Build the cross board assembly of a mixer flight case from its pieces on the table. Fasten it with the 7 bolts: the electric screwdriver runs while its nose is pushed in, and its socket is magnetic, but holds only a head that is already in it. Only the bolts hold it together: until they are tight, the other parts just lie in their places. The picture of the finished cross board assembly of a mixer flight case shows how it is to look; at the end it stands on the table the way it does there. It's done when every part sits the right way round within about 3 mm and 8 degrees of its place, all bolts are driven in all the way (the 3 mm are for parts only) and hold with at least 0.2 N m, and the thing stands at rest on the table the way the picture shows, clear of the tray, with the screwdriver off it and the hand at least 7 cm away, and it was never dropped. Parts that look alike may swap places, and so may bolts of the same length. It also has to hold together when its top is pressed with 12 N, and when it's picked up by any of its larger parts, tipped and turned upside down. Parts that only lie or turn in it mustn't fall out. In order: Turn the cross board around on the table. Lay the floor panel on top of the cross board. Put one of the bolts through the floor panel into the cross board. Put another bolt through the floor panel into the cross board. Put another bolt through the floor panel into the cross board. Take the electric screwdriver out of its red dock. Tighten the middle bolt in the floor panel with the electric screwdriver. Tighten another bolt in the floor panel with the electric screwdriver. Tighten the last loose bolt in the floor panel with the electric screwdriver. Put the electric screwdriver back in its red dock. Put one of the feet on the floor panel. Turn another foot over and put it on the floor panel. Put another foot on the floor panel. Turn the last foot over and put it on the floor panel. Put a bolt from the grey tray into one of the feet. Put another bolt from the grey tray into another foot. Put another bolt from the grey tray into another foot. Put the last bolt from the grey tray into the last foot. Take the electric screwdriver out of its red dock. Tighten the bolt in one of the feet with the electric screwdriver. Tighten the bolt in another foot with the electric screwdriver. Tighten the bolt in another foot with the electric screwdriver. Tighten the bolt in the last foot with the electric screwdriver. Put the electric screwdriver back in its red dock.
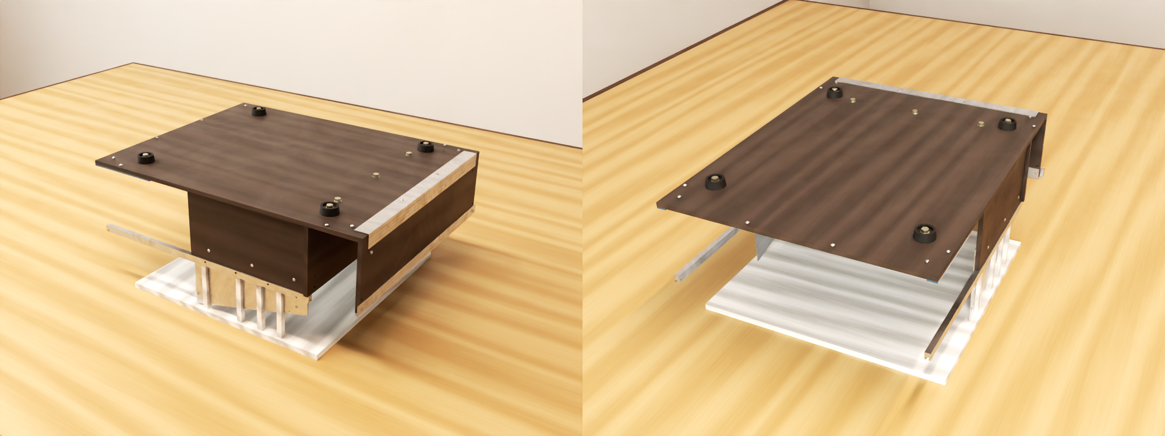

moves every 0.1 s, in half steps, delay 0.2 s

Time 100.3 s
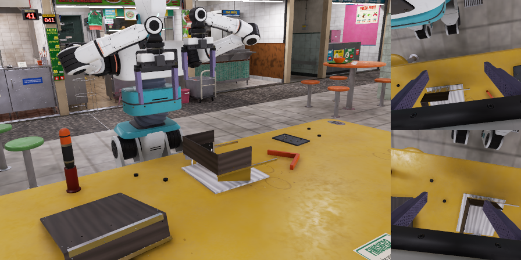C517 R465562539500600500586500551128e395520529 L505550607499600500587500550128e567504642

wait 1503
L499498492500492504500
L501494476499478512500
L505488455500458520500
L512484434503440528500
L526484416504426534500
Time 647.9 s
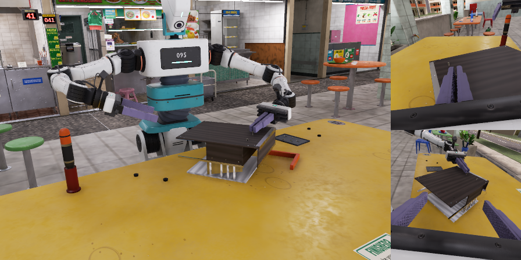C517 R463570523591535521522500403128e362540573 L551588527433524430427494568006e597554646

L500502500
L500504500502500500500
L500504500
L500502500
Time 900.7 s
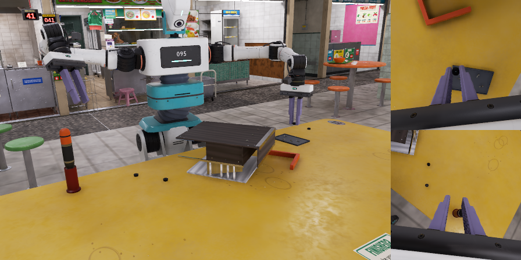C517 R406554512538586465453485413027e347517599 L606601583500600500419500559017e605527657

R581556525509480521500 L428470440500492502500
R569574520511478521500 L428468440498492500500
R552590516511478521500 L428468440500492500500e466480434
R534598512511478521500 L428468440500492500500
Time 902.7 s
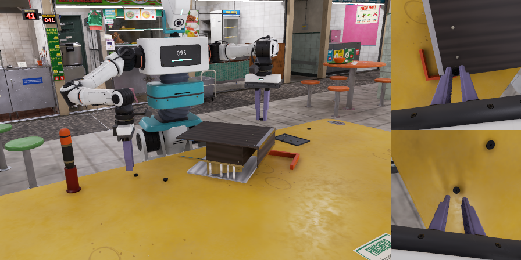C517 R436621521501600500508500400027e376555567 L563585548500600500411500545017e584520620

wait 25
L500502500
L500512500500500496500
L500522502501500494500
L500526502501500494500
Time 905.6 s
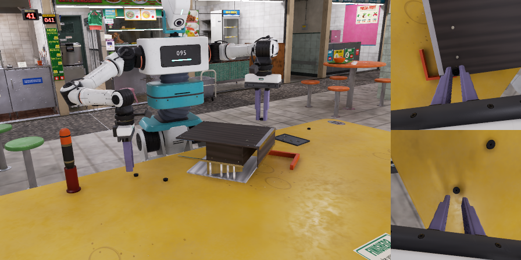C517 R436621521501600500508500400027e376556567 L563585548500600500411500545017e584520620

L500526500500500496500
L500522498
L500516500
L500512500
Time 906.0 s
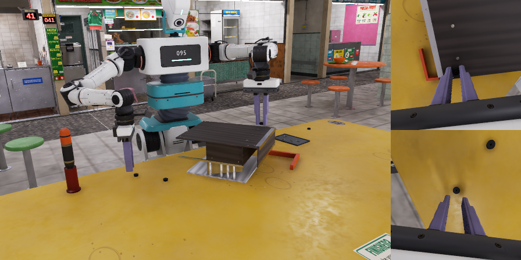C517 R436621521501600500508500400027e376556567 L563590548504600500411504545017e584522619

L500508500
L500506500
L500504500
hold
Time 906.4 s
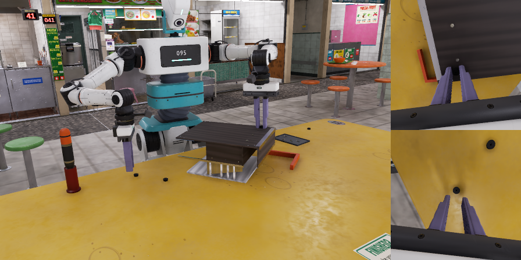C517 R436621521501600500508500400027e376556567 L563593548504600500411504545017e584523619

L500504500
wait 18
R506504501
R514510502
R520516502
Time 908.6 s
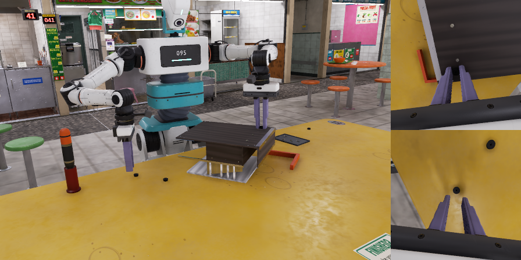C517 R436621521501600500508500400027e376556567 L563593548504600500411504545017e584524619

R518518502
R514518502
R508516503
R502512502
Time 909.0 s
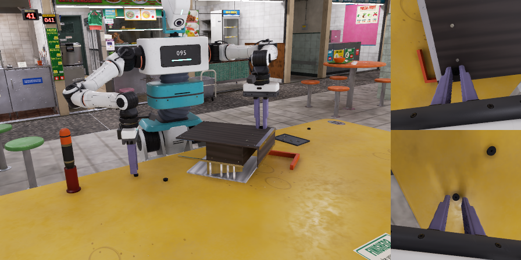C517 R440624522501600500508500400027e379558566 L563593548504600500411504545017e584524619

R500508500
R500506498
R500506500
R500504500
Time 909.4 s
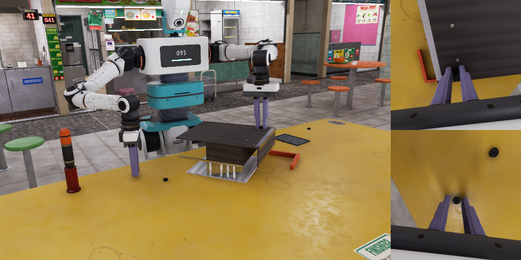C517 R440627522501600500508500400027e379559566 L563593548504600500411504545017e584524619

R502502500
hold
hold
R500500500500500500485
hold
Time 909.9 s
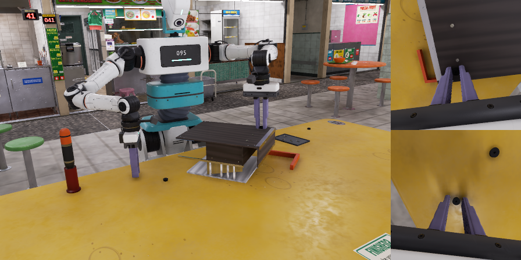C517 R441628522501600500508500400027e380559566 L563593548504600500411504545017e584524619

hold
hold
hold
hold
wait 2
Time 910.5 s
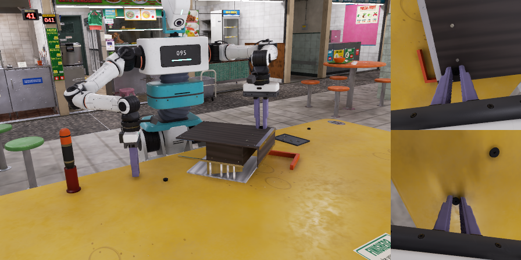C517 R441628522501600500508500400017e379559566 L563593548504600500411504545017e584524619

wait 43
L500504500500500498515
L500504500500500498510
hold
hold
R500498500 L496504500
R500488500 L496492502
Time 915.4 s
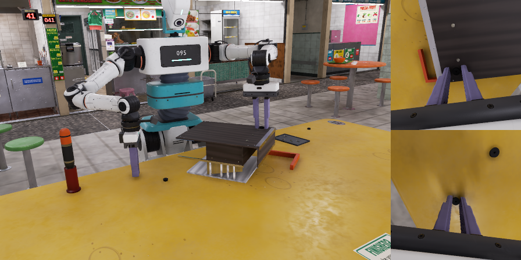C517 R441628522501600500508500400017e379559566 L564593548505600499411505545032e584523619

R502474500 L496478502
R511460507 L489468509
R520454516502498496500 L480468516498502504500
R527460523508496485500 L478478517496506515500
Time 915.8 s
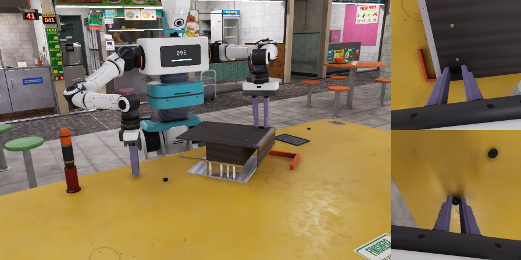C517 R441625522501600500508500400017e379558566 L563591548505600500411504545027e584522620

R534464528513494472500 L480484516489512525500
R549454541517490460500 L474484521482516534500
R565442555520488451500 L467480528477520543500
R574434560520488447500 L462476533473522545500
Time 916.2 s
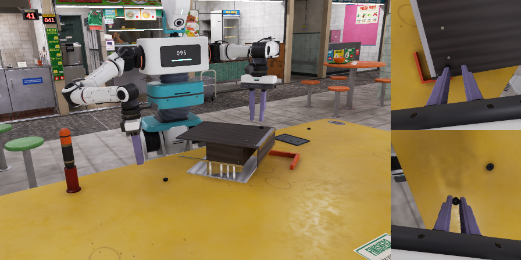C517 R445617526508600504510503401017e377556566 L559586551497600497412499548027e589522625

R576432560520490447500 L458478535471520546500
R576432562520490445500 L454476536471520544500
R576432564518490446500 L454476536469520544500
R576434564516490446500 L452476538467518542500
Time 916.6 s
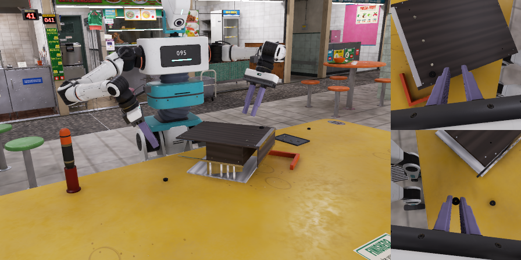C517 R459604537542589519521510403017e372555570 L552582557466592481423484562027e600529643

R576434564515492444500 L454476538467516542500
R576434562515492444500 L454476538465516542500
R574434562515494444500 L454476538463514541500
R576438562514496444500 L456476537463512541500
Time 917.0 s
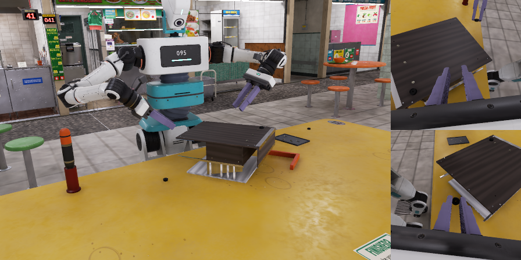C517 R478587552574558534534511407017e369560575 L540576567433567467441480578027e605538661

R574442560512496444500 L456478537461510541500
R562454547510498450500 L460482533460508539500e489538546
R548464535509500461500 L463484527462506537500
R537474526507500475500 L470486518468504532500
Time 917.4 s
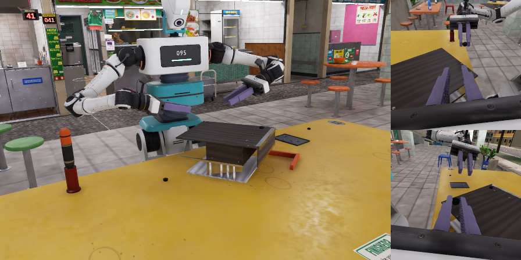C517 R492575564588525540540505409017e374573582 L532571574416538460452486587027e604546675

R531480523503500488500 L475490513475502523500
R526488519 L473490511486502514500
R524494515 L469490512
R519498510 L470494506
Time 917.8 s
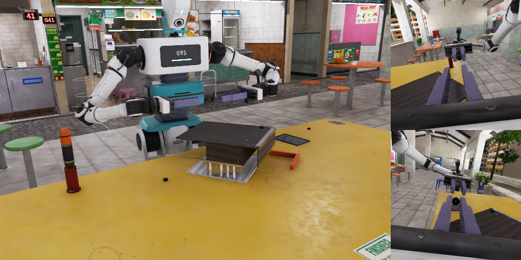C517 R503567572591499542542499409017e381582586 L524568579410503457457499590027e601555680

R513500509 L478500499
R509502507 L483500494
R506502503 L487500495
L492500497
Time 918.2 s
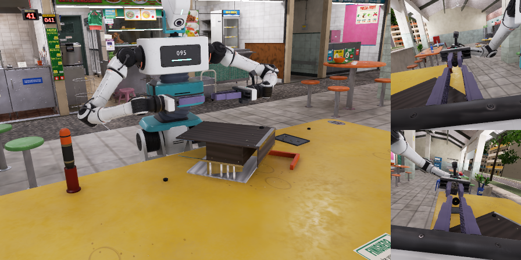C517 R507567575591499542542499409017e383583585 L518567581409500458458500591027e600557680

L496500496
hold
hold
hold
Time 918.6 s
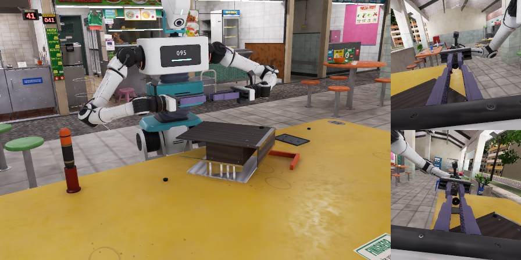C517 R508567575591499542542499409017e384583585 L517567580409500458458500591027e600558679

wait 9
L492500497
L483500492
L477500489
L474500487
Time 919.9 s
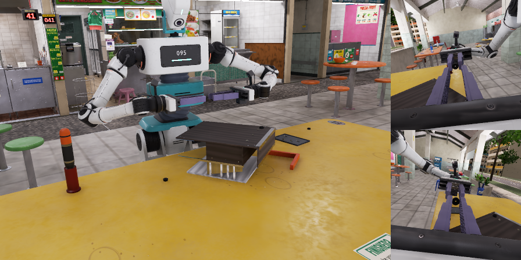C517 R508567575591499542541499409017e384583585 L515567579409500458458500591027e600558678

L476500487
L482500488
L489500493
L491500495
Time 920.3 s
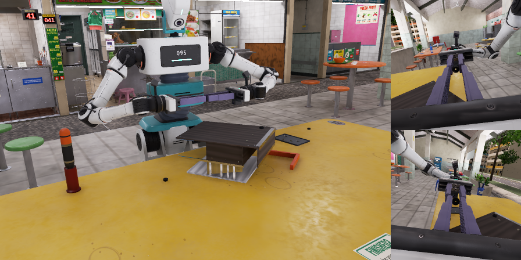C517 R508567575591499541541499409017e384583585 L510567576409500458458500591027e599561674

L494498497
L496498496
L496500498
hold
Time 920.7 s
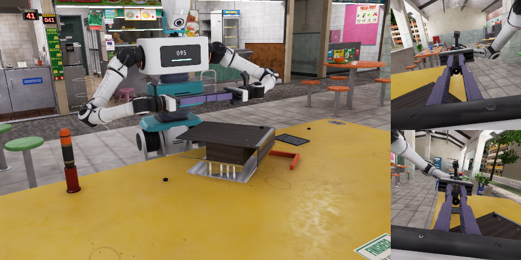C517 R508567575591499542541499409017e384583585 L508567575409500458458500591027e598561672

L496500500
L496500500500500500486
hold
hold
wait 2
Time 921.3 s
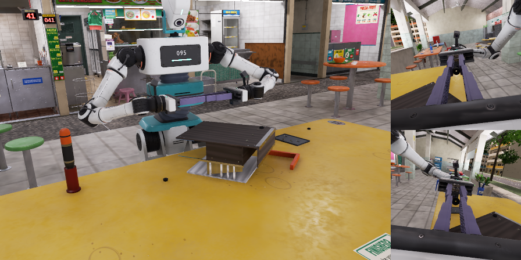C517 R508567575591499542542499409017e384583585 L508567575409500458458500591027e598561672

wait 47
R502498502500498500514
R502498502500498500510
hold
hold
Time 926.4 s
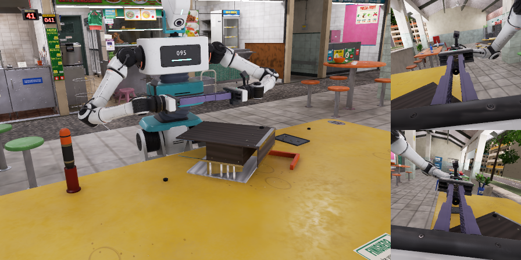C517 R508567575591500542542499409020e384583585 L508567575409500458458500591016e598561672

hold
R492500499
R479500490
R457500477
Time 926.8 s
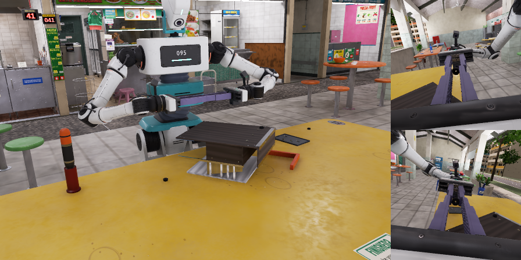C517 R507567575591499542542499409027e384583585 L508567575409500458458500591016e598561672

R437502465
R432504454500502504500 L509500505
R439504447499506508540 L521500510
R442504436495508513540 L527506511
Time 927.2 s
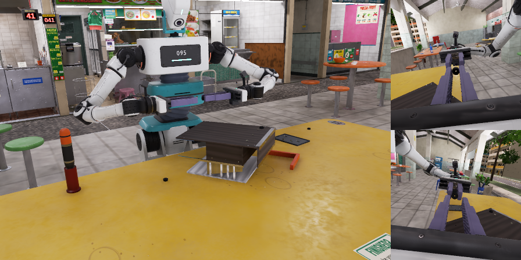C517 R497567569591500542542499409027e379581587 L508567575409500458458500591016e598562672

R440506420494510517540 L527514509
R439508411492510519540 L517512504507500493500
R441506410492510521540 L508508499516500484500e519456494
R443504410494512521540 L504508498527498475500
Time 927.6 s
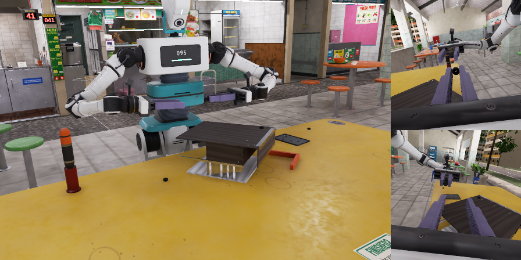C517 R484568553593511535536500407058e371573585 L513569577409501458458499591016e599560676

R443504410494512519540 L504510498536496467500
R444506416492512519540 L502512498540494463500
R449506425494512517540 L502514498542494461500
R461506442495508513540 L502514496542490461500
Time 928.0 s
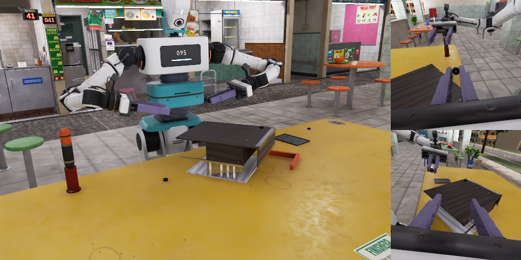C517 R471569534593526527528500404075e369564579 L514570577413528459455489589016e604549673

R475504461497506508522 L503516494539488459500
R487502479 L503518494537486459500
L504518496537484459500
L502516496537482459500
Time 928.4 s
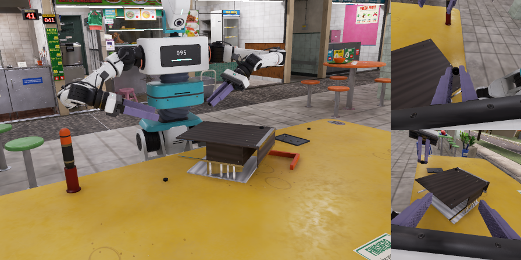C517 R463570523592534521522500403107e369560576 L514573576429562467444478580016e605534661

L499516494535480458500
L499514494531480456500
L499514494529478456500e439434407
L500514496527478457500
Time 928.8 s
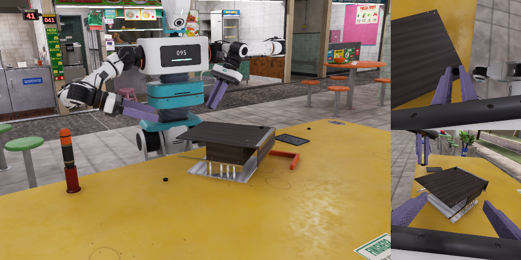C517 R463570523591535521522500403128e369560576 L514577575456588480427479565016e600522642

L500512496525478457500
L500508496522482463500
L498506498515486472500
L498512498508492483500
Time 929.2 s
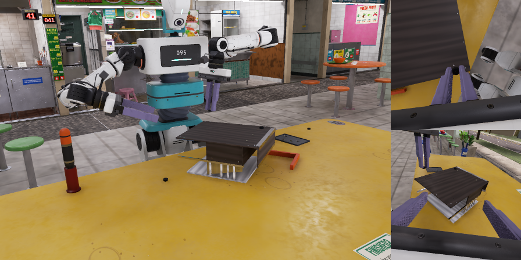C517 R463570523592535521522500402128e369559576 L514580574489599495413493550016e584509623

L498518496
L500518496
L502514498
L500510500
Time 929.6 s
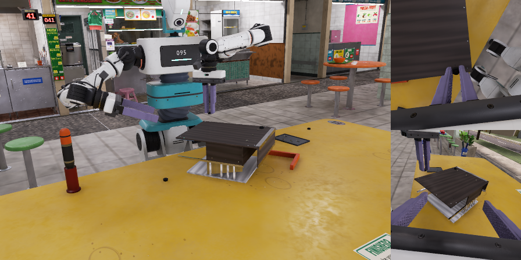C517 R463570523592535521522500403128e369559576 L514583573500600500411500545016e575506615

L498508500
hold
hold
hold
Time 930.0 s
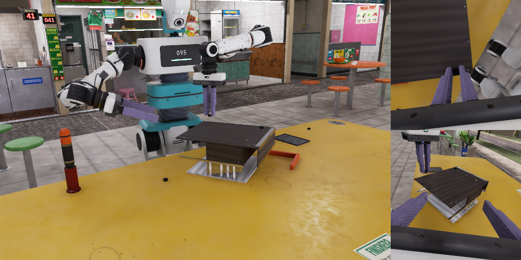C517 R463570523592535521522500403128e369559576 L514585573500600500411500545016e575508615

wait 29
L502508500502500502500
L502518500505500505500
R500500500500500502500 L502524500505500509500
L500522500505500509500
L500518500503500506500
